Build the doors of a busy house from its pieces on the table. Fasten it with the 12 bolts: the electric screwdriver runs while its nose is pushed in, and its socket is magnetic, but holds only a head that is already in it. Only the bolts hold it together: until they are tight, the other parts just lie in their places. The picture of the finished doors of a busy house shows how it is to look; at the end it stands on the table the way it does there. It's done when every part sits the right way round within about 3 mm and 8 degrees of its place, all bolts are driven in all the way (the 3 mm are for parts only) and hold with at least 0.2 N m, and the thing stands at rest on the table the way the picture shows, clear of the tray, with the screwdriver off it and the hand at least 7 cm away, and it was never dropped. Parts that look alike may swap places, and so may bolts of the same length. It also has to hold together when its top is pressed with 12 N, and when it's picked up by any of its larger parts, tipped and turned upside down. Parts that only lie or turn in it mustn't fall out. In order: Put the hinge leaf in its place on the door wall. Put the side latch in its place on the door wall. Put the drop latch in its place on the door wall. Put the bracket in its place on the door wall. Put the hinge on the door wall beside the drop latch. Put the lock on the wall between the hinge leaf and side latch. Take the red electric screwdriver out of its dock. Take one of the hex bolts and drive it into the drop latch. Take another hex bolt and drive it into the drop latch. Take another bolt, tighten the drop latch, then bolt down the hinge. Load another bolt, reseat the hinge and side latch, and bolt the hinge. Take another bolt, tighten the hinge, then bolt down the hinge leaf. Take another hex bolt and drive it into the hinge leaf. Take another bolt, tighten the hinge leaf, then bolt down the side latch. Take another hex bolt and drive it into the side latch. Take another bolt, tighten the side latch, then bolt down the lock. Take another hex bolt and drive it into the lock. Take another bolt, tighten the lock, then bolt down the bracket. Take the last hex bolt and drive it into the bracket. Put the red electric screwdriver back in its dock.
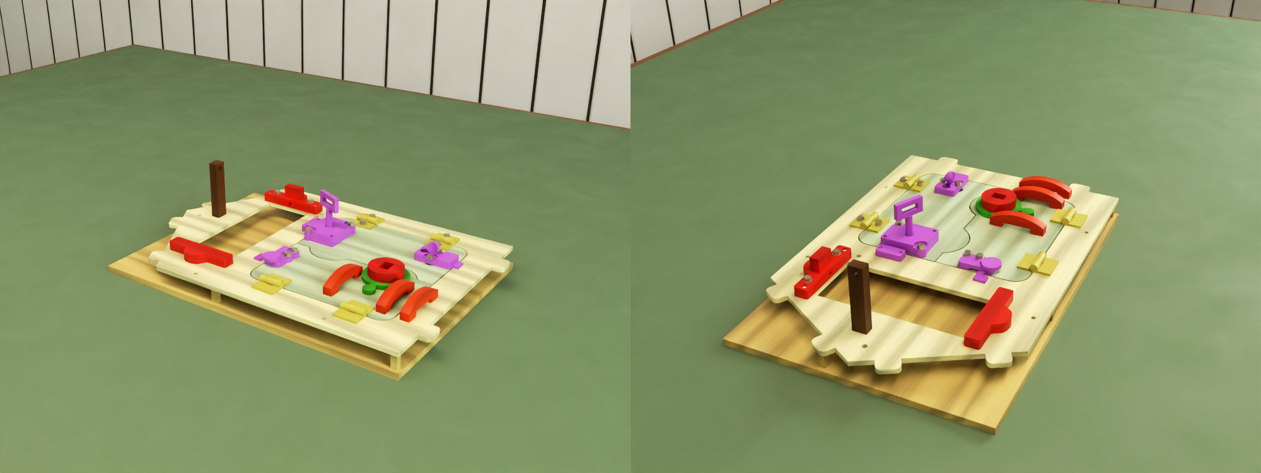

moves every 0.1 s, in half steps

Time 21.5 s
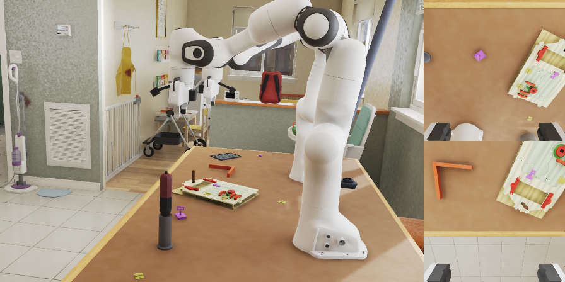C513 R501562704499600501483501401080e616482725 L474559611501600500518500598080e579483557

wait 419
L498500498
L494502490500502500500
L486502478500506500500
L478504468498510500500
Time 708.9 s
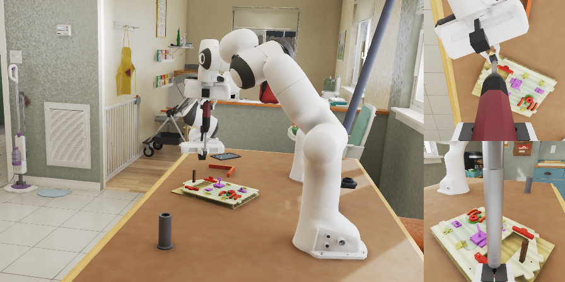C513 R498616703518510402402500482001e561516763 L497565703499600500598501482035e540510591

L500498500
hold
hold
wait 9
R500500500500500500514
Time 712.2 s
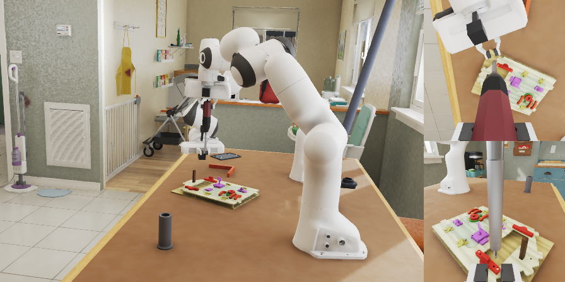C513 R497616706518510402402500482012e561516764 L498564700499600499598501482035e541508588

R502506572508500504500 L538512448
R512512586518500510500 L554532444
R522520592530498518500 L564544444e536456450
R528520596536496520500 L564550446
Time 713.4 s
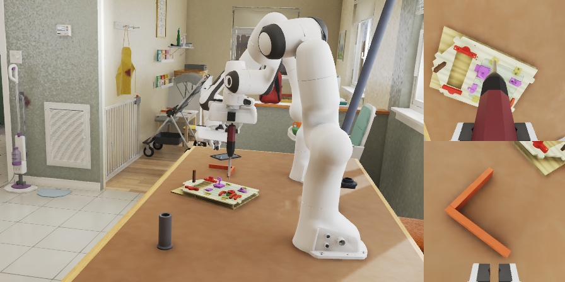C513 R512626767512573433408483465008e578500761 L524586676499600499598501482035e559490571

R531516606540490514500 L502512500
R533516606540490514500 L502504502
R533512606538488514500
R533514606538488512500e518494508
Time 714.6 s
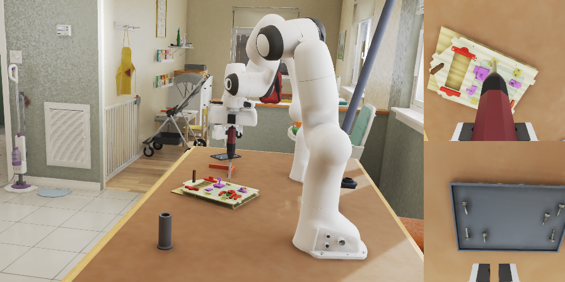C513 R528634823500600499423499437008e582500765 L525588676499600499598501482035e558490572

R504520516
R502520508502500500500
R502516504
R500510500
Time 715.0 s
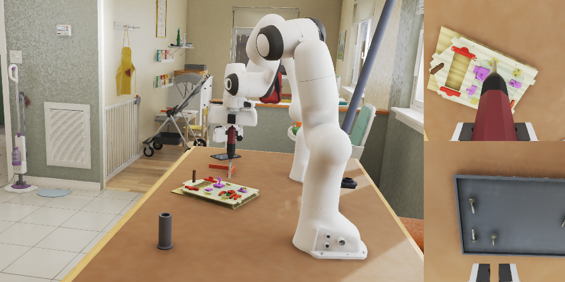C513 R529638827500600501423501436008e580503768 L525588676499600499598501482035e558490572

hold
hold
R500500500
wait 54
R500506500500498500500 L500500498
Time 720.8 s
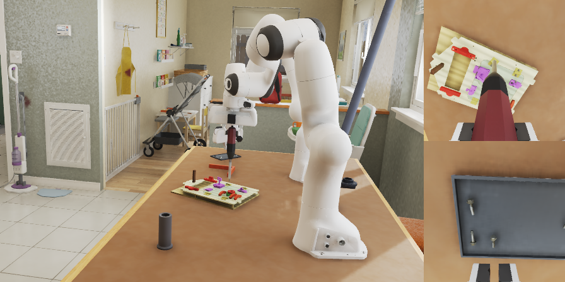C513 R529639827500600501423501436008e580503768 L525588676499600499598501482035e558490572

R500516500500496500500 L502504494
R500522500500496500500 L504508494
R498520500500496502500 L504506498
R498518500 L502504500
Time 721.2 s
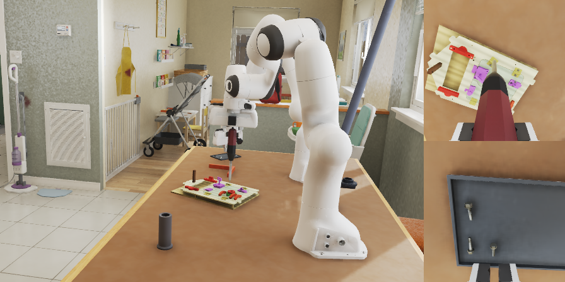C513 R529643827499600501425500434008e579505770 L525589675499600499598501482035e558490571

R498514500500498500500 L500502500
R500514500
R502510500 L500500500
R502508500 L500500500
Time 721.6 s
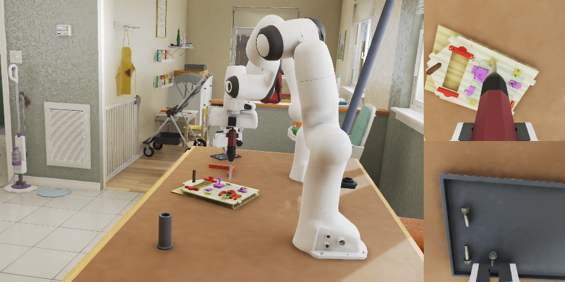C513 R528645827499600501426500433008e578507772 L525590675499600499598501482035e558490572

R500504500 L502502500
hold
L500498500
R502502502 L498498500
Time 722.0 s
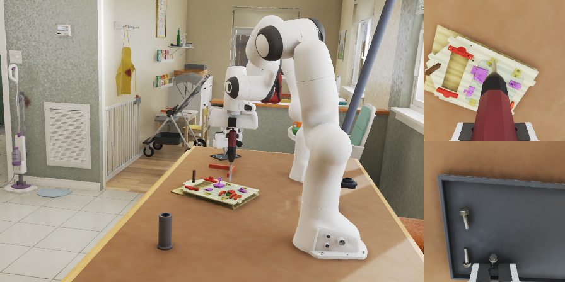C513 R529646827499600501426500433008e577507772 L525591675499600499598501482035e558490572

L496498502
R500502502
R498502502 L498498502
L498498502
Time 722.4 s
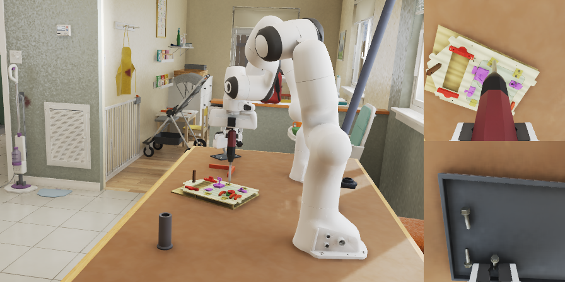C513 R529647827499600501425500433008e577508772 L525591676499600499598501482035e557491572

R500502500
L498496502
hold
R498502500 L500498502
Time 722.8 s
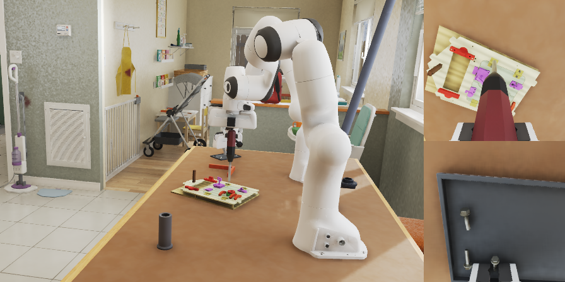C513 R529647827499600501425500433008e577508772 L524591676499600499598500482035e557491572

hold
hold
L500500500
R500502500500500500492 L500502500
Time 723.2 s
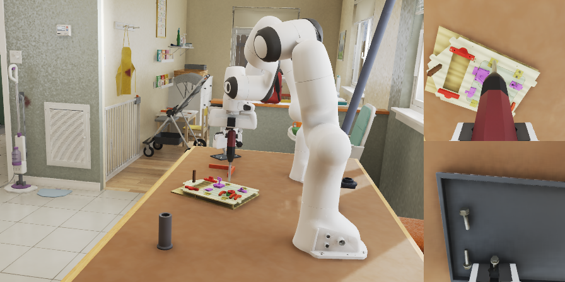C513 R528647827499600501425500433008e577508772 L525591676499600499598501482035e556491572

L500502498
L500500498
hold
hold
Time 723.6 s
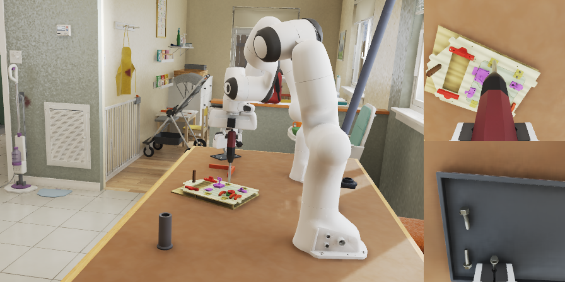C513 R528647827499600501425500433002e577508772 L525592676499600499598501482035e556491572

hold
hold
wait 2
L500498502
hold
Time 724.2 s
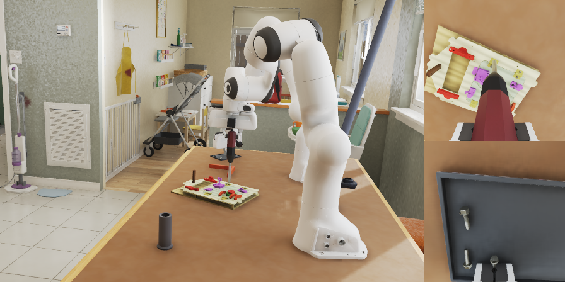C513 R528647827499600501425500433002e577508772 L525592676499600499598501482035e556491572

L500496500
hold
hold
hold
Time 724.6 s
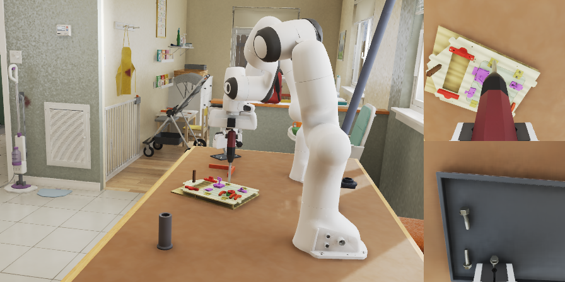C513 R528647827499600501425500433002e577508772 L525591676499600499598501482035e556491572

hold
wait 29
R500494498
R500486498 L498500500
R498474498 L498502500
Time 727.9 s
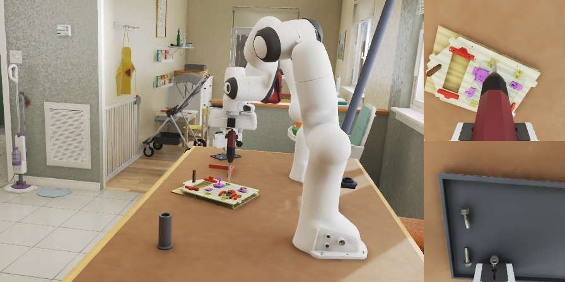C513 R528645827499600501425500433002e577507772 L524592676499600499598501482035e556491572

R498466494 L500504500
R494460474496504502500 L502504500
R492460448488510502500
R490462426482514500500 L500502498
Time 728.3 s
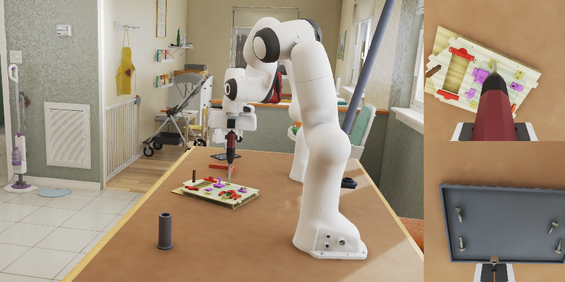C513 R527638821498600498423497436002e581501767 L524593676499600499598501482035e556491572

R490462412478518500500 L500504498
R490462406476520500500 L500506498
R488460406476518500500
R488458406474518500500 L500506498
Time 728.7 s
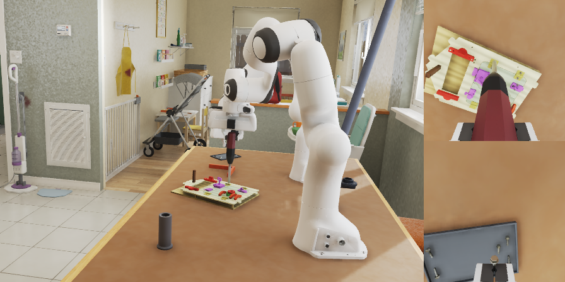C513 R526631804496599484416488448002e587494758 L524593676499600500598501482035e555491572

R488456406474518498500
R484456404474516498500
R480458402476516498500 L502504498
R480460402476518496500
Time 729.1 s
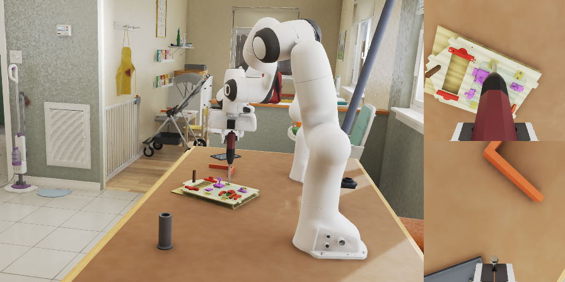C513 R522621784493595468410481462002e592489748 L524593676499600500598501482035e556491572

R482464404474518496500 L502506500
R480476402472516494500
R479490398472516494500 L500504502
R481502396474516494500
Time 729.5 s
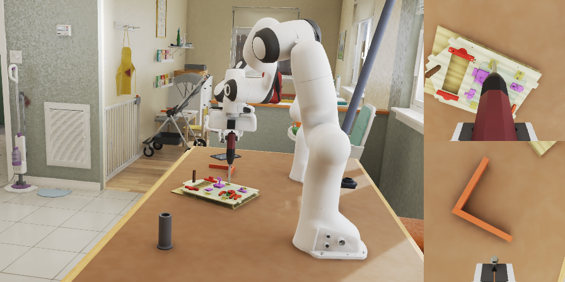C513 R518615760491586450404479480002e594487742 L524593676499600499598501482035e555492573

R485512396474516494500 L500504500
R487522396474514492500 L500504496
R487530398474514492500 L502504496
R485532400474514492500
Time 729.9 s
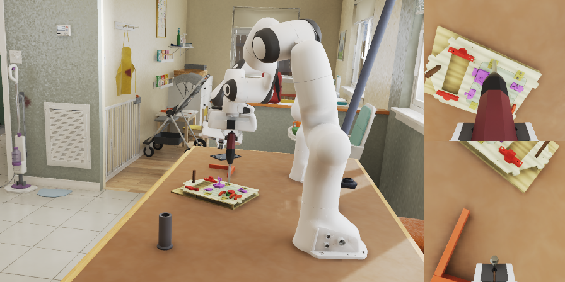C513 R515619737489577437402482495002e590488742 L524593676499600500598501482035e555491572

R486532402474514492500 L504504498
R484530402474514490500e458522520 L504504500
R484528404476512490500
R484526408476512490500 L500506502
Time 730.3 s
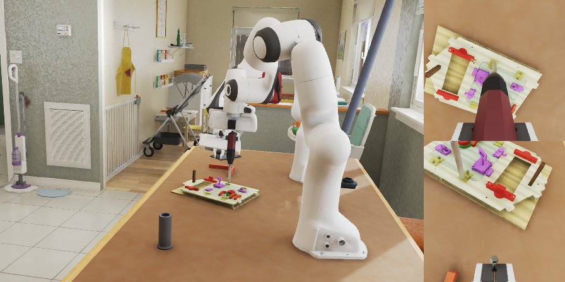C513 R512625719488566426401489506002e580493745 L525593676498600500598502482035e556491572

R484522410476510490500 L498506500
R484520422478510490500 L498506500
R488518434480508492500 L498506498
R490518450486506496500 L500506498
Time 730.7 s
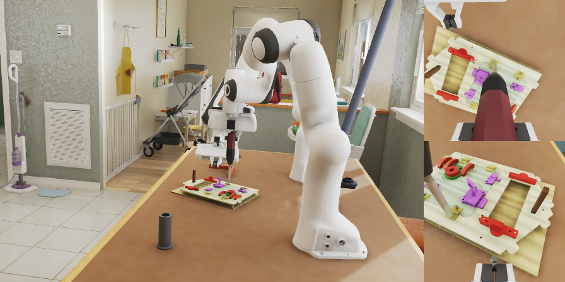C513 R509630699486553416401499515002e571499747 L524594676499600499598501482035e555492573

R492520458 L502506498
R494520470
R496518482
R496516490 L502504500
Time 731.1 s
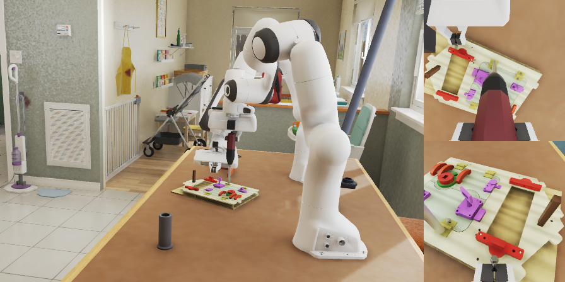C513 R508634692486551415401500516002e566504748 L524594676499600500598501482035e555492573

R498514492
R500512496
R500508498 L500504498
R498508498
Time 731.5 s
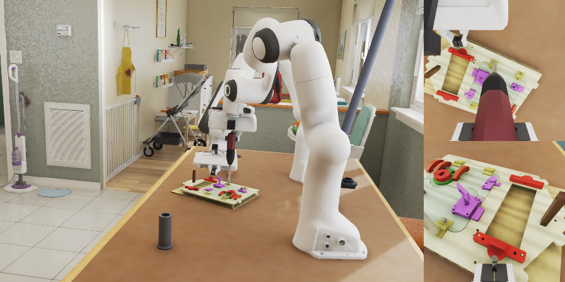C513 R507636691486551415401500516002e564506748 L524594676499600500598501482035e555492573

R498508498
R500508500 L500506500
R500508500
R502508498
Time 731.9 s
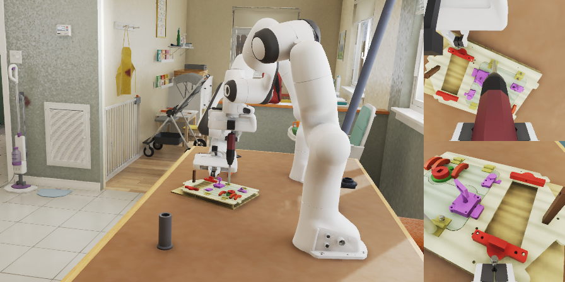C513 R507638691486551415401500516002e562507749 L524594676499600500598501482035e555492573

R502508498 L502504498
R500506500
hold
R498502500 L500506500
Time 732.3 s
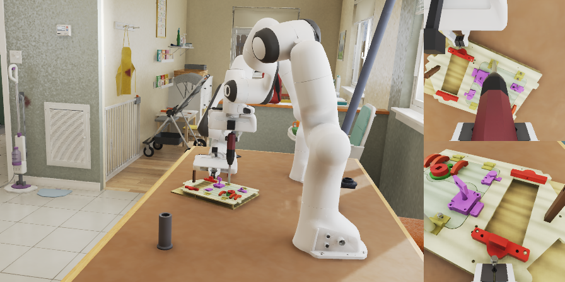C513 R507639691486551415401500516002e562508749 L524594676499600500598501482035e555492573

L502506500
R502502500
hold
hold
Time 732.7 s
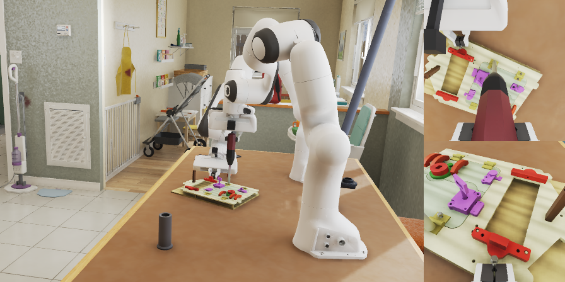C513 R507640691486551415401500516002e561508749 L525594676499600500598501482035e555492573

hold
L502504498
R500502500
hold
